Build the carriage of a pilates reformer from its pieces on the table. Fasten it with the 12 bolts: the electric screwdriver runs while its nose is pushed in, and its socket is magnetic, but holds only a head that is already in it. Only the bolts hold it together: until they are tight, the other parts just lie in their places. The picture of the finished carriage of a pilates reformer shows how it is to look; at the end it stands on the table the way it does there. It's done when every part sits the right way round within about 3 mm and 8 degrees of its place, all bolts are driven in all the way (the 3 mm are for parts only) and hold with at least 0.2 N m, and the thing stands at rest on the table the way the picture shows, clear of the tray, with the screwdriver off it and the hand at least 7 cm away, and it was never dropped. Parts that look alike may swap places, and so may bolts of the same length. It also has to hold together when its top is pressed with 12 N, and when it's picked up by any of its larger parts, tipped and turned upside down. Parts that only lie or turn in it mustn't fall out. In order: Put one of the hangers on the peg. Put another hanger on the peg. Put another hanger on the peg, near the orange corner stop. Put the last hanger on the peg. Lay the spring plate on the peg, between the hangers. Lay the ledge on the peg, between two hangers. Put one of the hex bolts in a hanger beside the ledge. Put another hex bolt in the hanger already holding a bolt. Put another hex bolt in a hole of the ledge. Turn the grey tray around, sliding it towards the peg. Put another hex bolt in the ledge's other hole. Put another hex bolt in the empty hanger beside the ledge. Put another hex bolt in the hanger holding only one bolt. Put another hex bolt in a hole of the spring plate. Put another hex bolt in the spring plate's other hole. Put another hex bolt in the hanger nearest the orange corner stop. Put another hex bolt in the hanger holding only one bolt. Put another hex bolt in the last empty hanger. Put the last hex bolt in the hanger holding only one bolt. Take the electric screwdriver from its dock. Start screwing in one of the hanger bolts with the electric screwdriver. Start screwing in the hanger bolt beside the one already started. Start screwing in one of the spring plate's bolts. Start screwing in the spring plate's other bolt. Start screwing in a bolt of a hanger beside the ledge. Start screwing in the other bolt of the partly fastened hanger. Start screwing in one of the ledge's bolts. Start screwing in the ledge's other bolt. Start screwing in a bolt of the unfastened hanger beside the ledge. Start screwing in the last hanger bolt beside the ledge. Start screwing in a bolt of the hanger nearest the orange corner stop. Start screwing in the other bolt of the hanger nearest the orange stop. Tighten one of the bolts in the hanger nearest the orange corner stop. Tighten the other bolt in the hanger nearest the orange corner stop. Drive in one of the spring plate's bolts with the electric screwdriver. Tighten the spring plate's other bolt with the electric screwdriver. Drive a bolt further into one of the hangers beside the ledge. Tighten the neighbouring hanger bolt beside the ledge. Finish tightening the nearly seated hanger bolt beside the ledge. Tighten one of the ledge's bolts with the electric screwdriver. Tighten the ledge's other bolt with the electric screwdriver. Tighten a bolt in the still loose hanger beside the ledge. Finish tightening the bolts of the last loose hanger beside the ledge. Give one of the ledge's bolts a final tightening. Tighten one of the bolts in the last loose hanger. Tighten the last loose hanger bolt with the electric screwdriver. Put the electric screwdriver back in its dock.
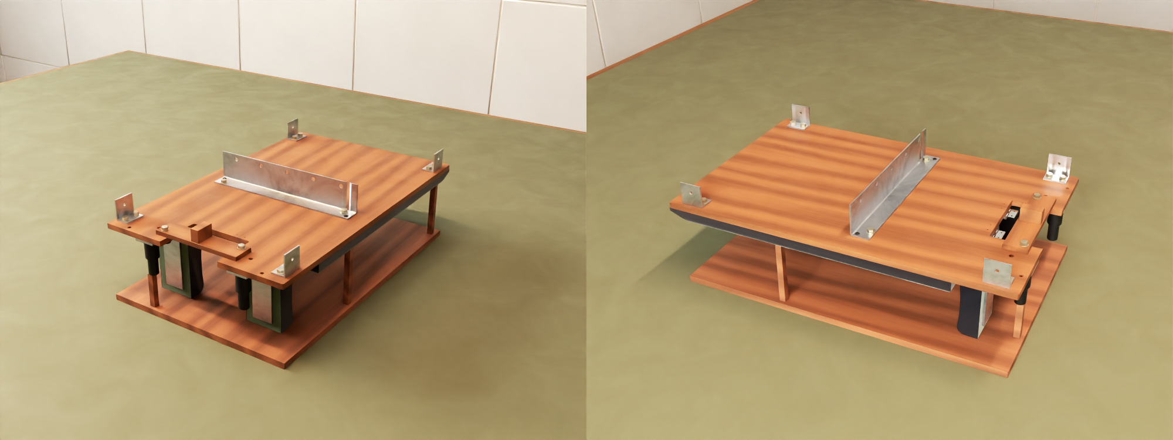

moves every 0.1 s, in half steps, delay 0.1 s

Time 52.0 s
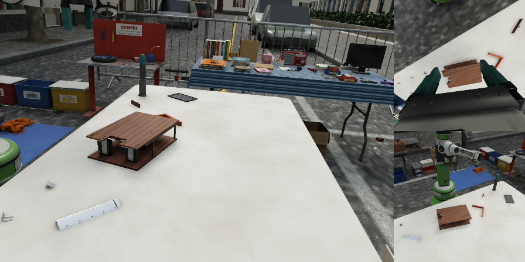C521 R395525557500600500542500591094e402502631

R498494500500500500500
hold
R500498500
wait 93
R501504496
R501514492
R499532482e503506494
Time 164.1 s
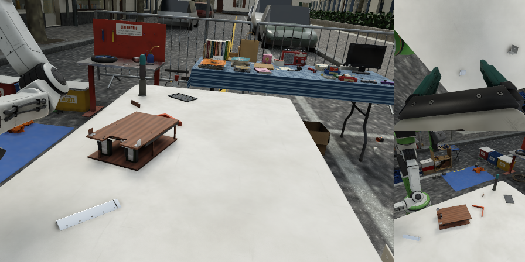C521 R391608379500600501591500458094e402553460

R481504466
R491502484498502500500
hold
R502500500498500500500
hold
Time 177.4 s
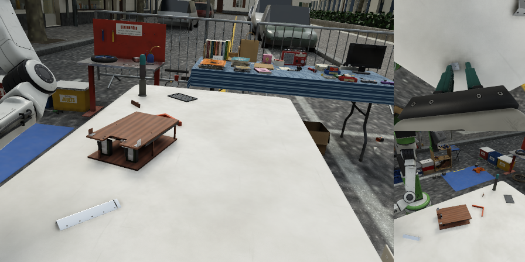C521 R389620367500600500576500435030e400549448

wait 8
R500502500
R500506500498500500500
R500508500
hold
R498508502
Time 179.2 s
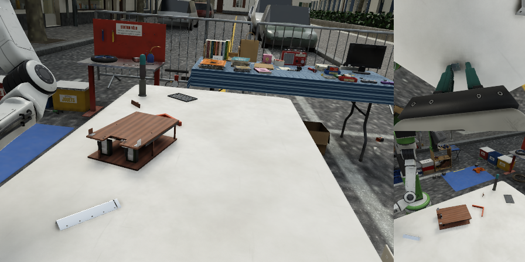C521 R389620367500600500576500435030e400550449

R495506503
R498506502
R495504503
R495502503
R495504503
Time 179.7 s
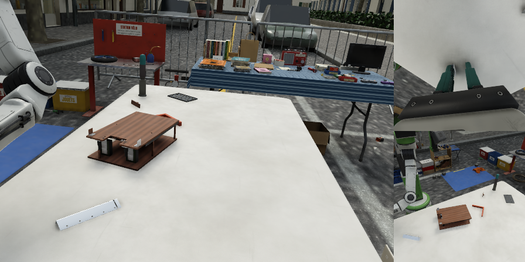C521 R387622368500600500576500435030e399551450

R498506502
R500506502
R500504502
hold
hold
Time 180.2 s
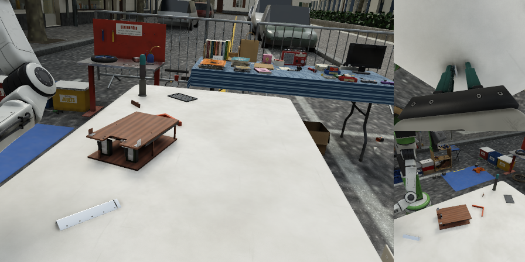C521 R387623369500600499576499435030e399552451

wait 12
R498500500500500500526
R498498502
R495492503
R493490505
R491490507
hold
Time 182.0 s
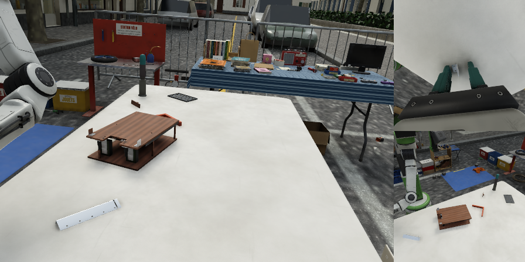C521 R386622370500600499576499435045e399552452

hold
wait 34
R500500500500500500474
R500500498500504500500
R500502498500506500500
R502502498500508500500
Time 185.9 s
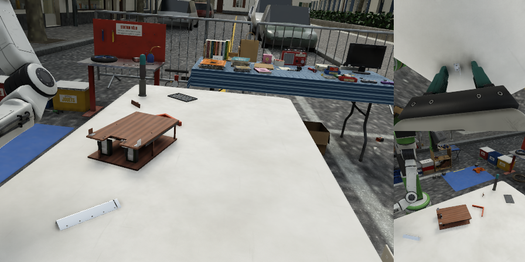C521 R385621370500600499576500435056e399552452

R502502500500508500500
hold
R500500500500502500500
hold
hold
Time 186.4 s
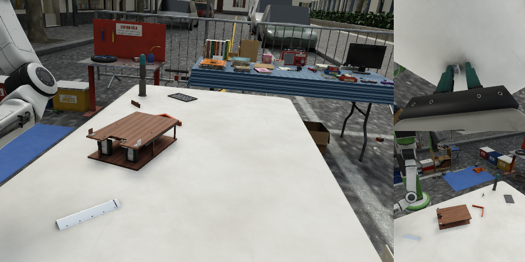C521 R386622370500600499572500431030e399552452

hold
hold
R500500500500500500470
hold
hold
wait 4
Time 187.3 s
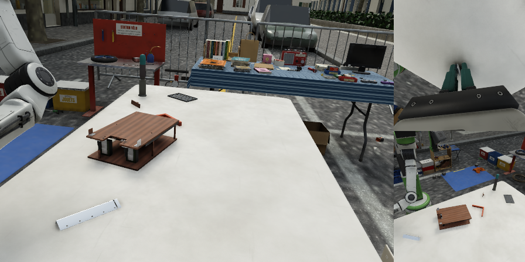C521 R386622370500600499572500431014e399552452

hold
hold
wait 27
R500492500
R500484500
R500472502
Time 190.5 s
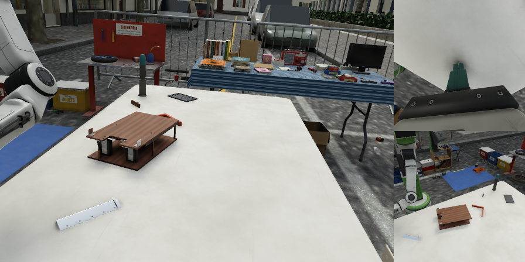C521 R386621370500600499572500431000e399552452

R503462507
R511456518
R521458532500498500500
R533470554502496500500
R544480575502494500500
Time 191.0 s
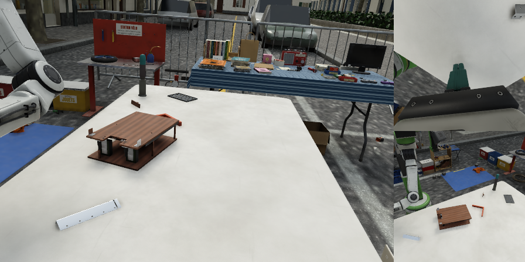C521 R387613373500600499572499431000e403551456

R548486585500494500500e515510588
R547488589500496500500
R547490589502496500500
R547492589502494500500
R549494592502494500500
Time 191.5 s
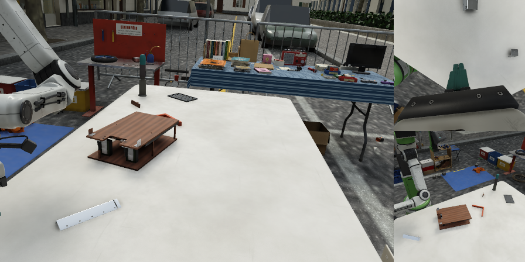C521 R401607396500600499576499435000e406554479

R551494592502494500500
R552492588502494500500
R552490586
R552492586500496500500
R550494586500494500500
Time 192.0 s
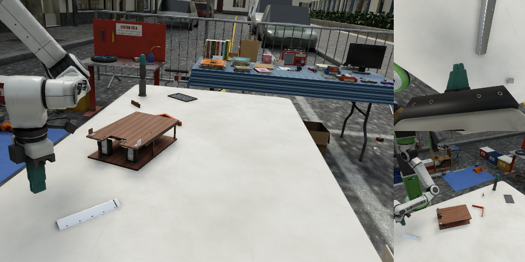C521 R415605420500600500579499439000e405552503

R550492588502494500500
R548490587502494500500
R548492587500494500500
R550492588500494500500
R549492590502494500500
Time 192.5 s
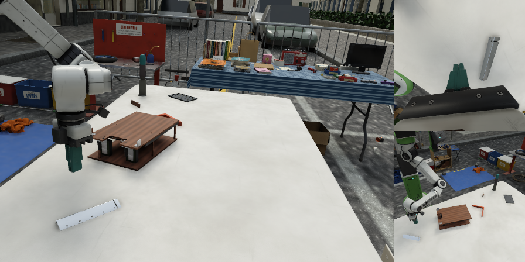C521 R428603444500600499582499443000e402546523

R549490592502494502500
R549484590500496500500
R548476584500496500500
R547470581500494500500
R545466581500494500500
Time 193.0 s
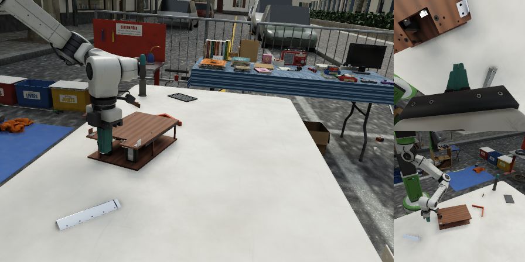C521 R440600465500600500585500447000e398539538

R544472583500494500500
R546480583
R548488584500496500500
R550496586500494500500
R552504586502494500500
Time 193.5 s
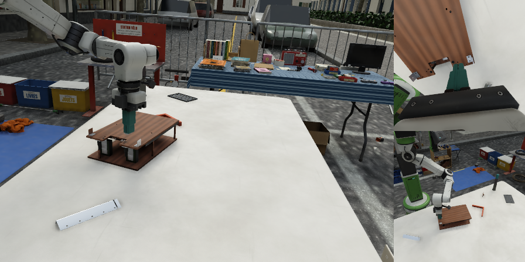C521 R455593490500600499587500451000e395531547

R552506588500494498500
R551502590500494498500
R551498590500494500500
R552498588500496500500e517474507
R551498590502496498500
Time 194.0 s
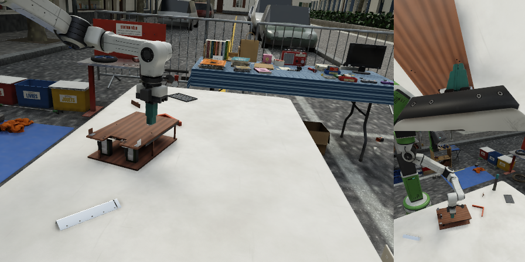C521 R469594514499600499590500456000e395526550

R549500590502494498500
R546502587500494498500
R543504582500494498500
R538502572500496500500
R531500554500496500500
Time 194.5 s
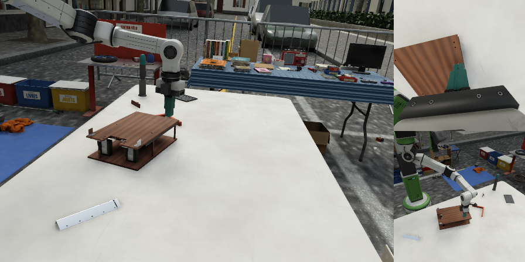C521 R482594538500600500592500461000e401521549

R522498538
R511498520
hold
hold
hold
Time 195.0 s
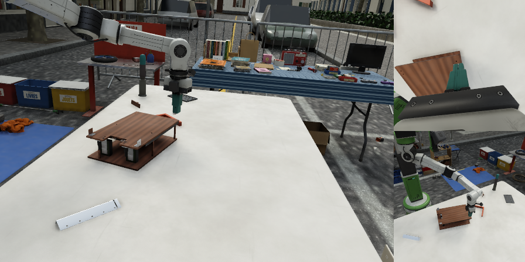C521 R487594547500600499593500462000e406518547

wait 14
R500502500
R498508500
R496514499
R496522499
R496526499
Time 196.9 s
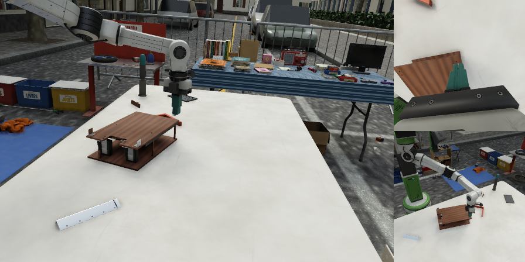C521 R487596547500600500593500462000e406519546

R498522500
R500514500
R498508500
R498506500
R498504500
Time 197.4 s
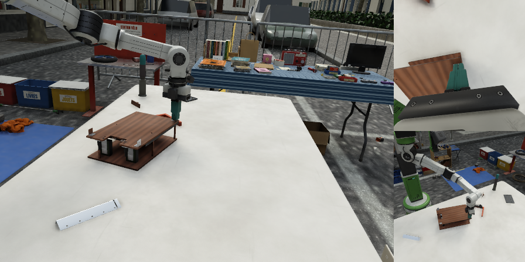C521 R486601547500600500593500462000e406521545

R500502498
hold
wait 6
R500500500
R502500500
hold
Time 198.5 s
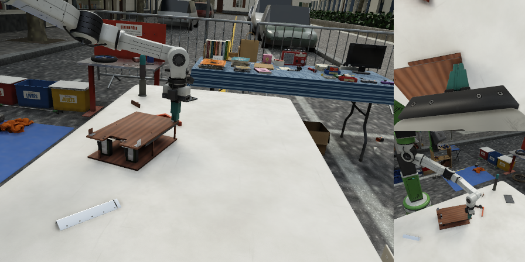C521 R486602547500600500593500462000e406522545

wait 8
R500500500500500500514
R500500500500500500512
hold
hold
hold
hold
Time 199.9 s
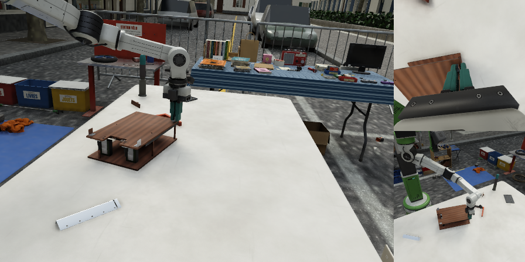C521 R486602547500600500593500462012e407522544

R500498500
R500494500
R500486500e499488508
R500478498
R500470498500500500540
R500464498500500500540
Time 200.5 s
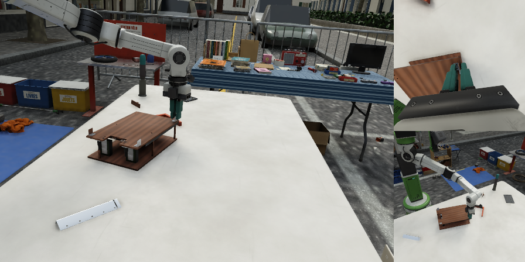C521 R487599547500600500593500462012e407520546

R500464500500500500540
R500472502500500500540
R500480502500500500540
R500490500500500500540
R500496500500500500537
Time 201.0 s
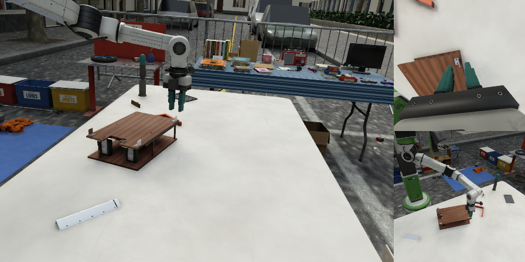C521 R487591547500600500593500462033e405517548

R500500500
hold
hold
hold
hold
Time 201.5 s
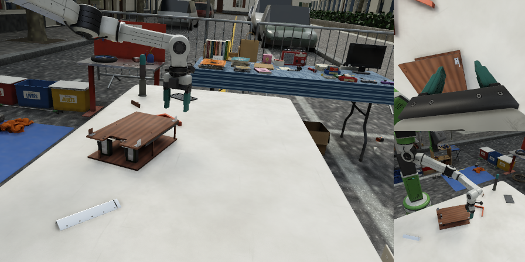C521 R487591547500600500593500462070e405517548

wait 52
R497500491500498500486
R494502477500496502500
R487506457500494502500
R481508436500490502500
R473508422499486504500e490516498
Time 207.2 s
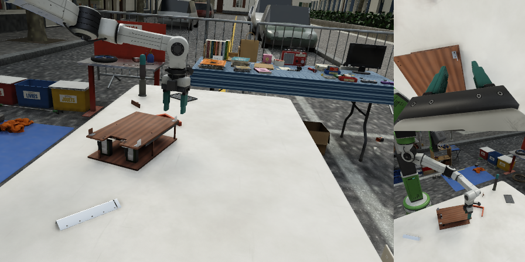C521 R485592540499600500594501466056e405518548

R468510415499486504500
R467510411499486504500
R468510405499486504500
R470506403499486506500
R472500404499486506500e512514480
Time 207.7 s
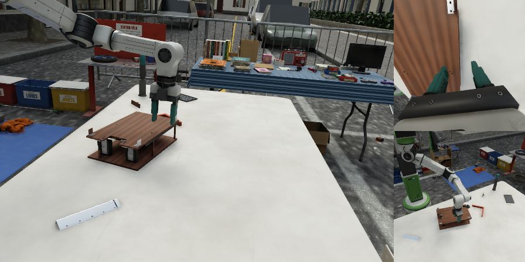C521 R476595516496600499598504479056e402525546

R472494406499486504500
R471488408499486504500
R471488410499484506500
R469494407499486504500
R469506409499486504500e516518468
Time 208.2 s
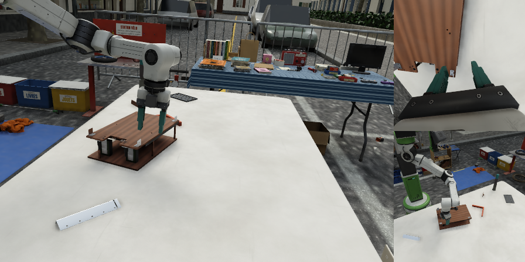C521 R468593491492600498599508493056e405529540

R469516411499486504500
R470526414499486504500
R470536414499486504500
R470536414499486504500
R471528412497486504500
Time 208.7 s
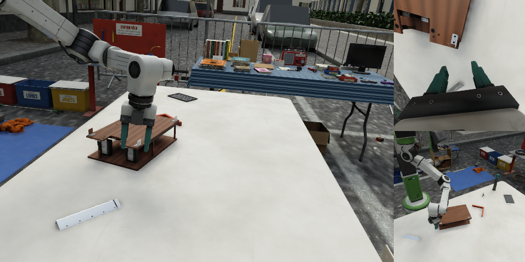C521 R460600467489599497599511506056e409536529

R471518408497486504500
R470514403499486504500e518516444
R468512403499486504500
R469512407499486504500
R471510408499486504500
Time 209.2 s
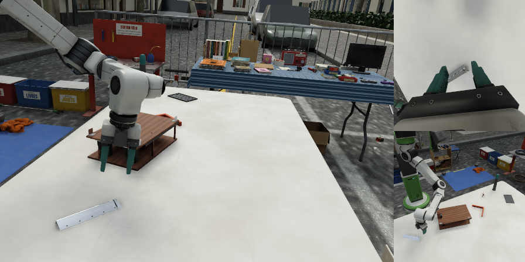C521 R452604441486599494597515519056e412542514

R471510408499486504500
R472508406499486504500
R472504406499486504500e513500435
R472498406497484504500
R469494407498484502500
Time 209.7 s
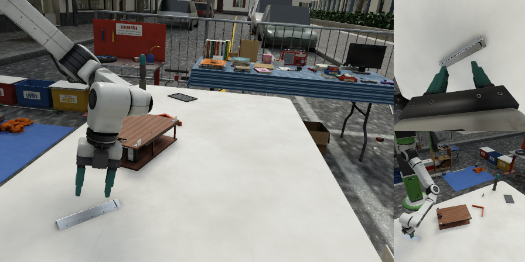C521 R445607418483598492593518531056e415545496

R465494407500486502500
R465492409499486504500
R469498411499486504500
R473508412497486504500e502490429
R473520412497486504500
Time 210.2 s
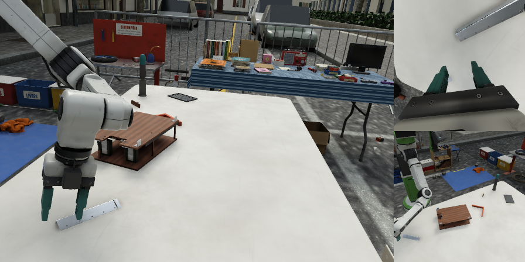C521 R435606391481598489587522544056e417544477

R474530414500486502500
R474532418500488502500
R477526423498488502500
R481516434498490502500
R487508449500492502500
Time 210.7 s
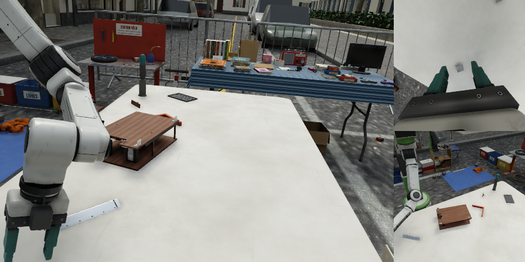C521 R428613369479597486580525554056e414541456

R493502468
R498500487498498500500
hold
hold
hold
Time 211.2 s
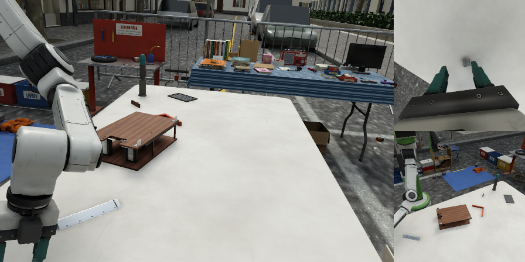C521 R426614363479597485578526556056e412539448

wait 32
R502500500500500500467
R506504503
R509508506
R513516508
R516520511
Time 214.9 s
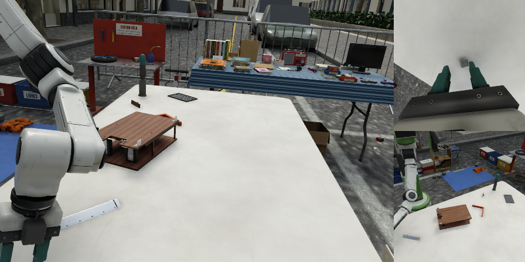C521 R428615364479597485578526556045e412539448

R513520508
R507516505
R504512503
R502508500
hold
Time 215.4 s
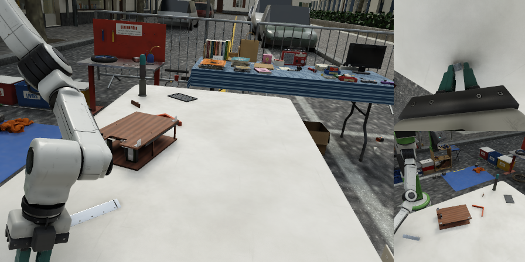C521 R430620366479597485578526556023e411539447

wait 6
R500500500
R500502500
R500504500
R500504500
R500504500
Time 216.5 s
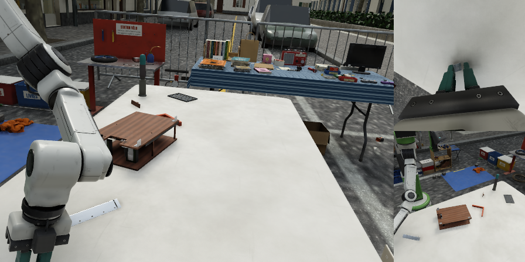C521 R430620366479597485578526556023e411539447

R500504500
R500504502
R500500500
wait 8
R500506502
R500510502
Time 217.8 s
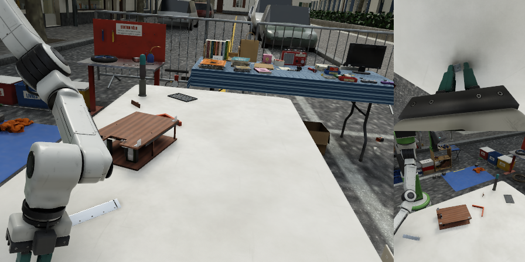C521 R430621366479597485578526556023e411539446

R500512502
hold
R498510502
R498508500
R496508499
R494508497
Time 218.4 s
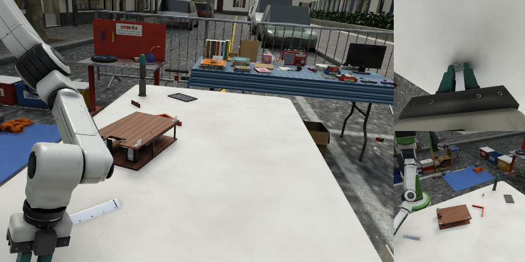C521 R431621366478596484578527556023e411539446

R490508496503500494500
R489506494506500491500
R487504494508500491500
R489504494508500489500
R489504494508500487500
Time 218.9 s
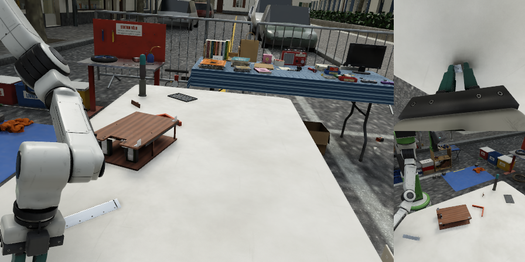C521 R429621365484598488580520557022e410539446

R490504496508500487500
R492504497510500488500
R494504497510500488500
R494502497508500487500
R494502497508500489500
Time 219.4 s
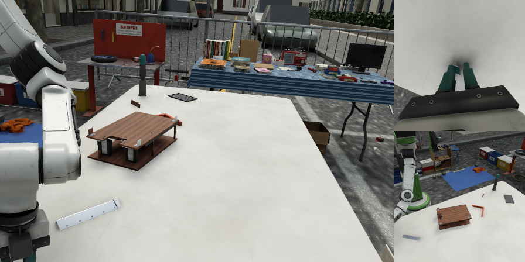C521 R427620363495600496581507558023e410537442

R494502497508500491500
R492500497
R491498494
R491498492
R495498495
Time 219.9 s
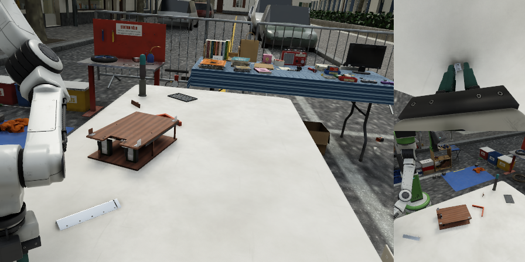C521 R425620362500600500581500558023e409536440

R498498500500500498500
hold
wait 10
R500500500500500500533
R498498498
R496498497
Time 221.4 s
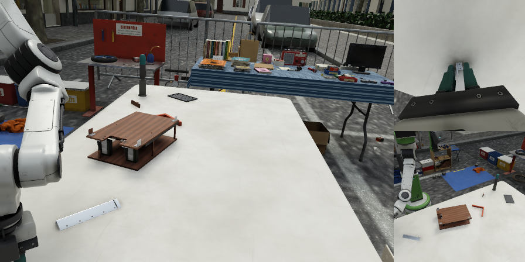C521 R425620362501600500581499558023e408536439

R494500497
R492504497
R494504497
hold
hold
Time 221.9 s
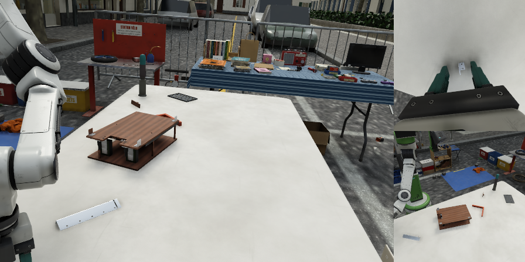C521 R424621361501600500581499558056e408536438

R498500500
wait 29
R500500500500500500474
hold
R500502500
R500504500
hold
hold
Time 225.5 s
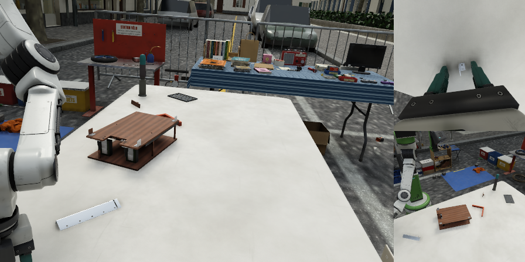C521 R424621361501600500581499558054e407537438

R500500500
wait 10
R500500500500500500470
hold
hold
R500498500
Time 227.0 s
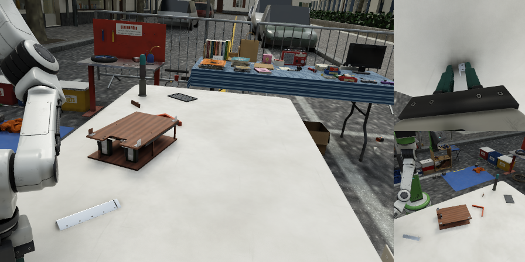C521 R424622361501600500581500558030e407537438

hold
hold
hold
hold
hold
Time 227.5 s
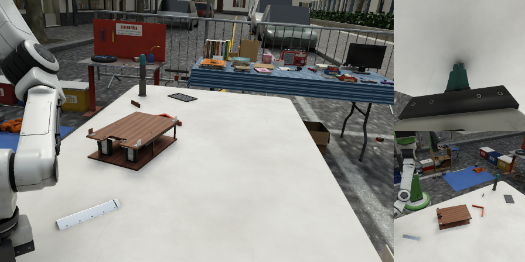C521 R424622361501600500581500558000e407536438

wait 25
R500498500
R500494500
R500486500
R500472500
R501462506
R501456518500502500500
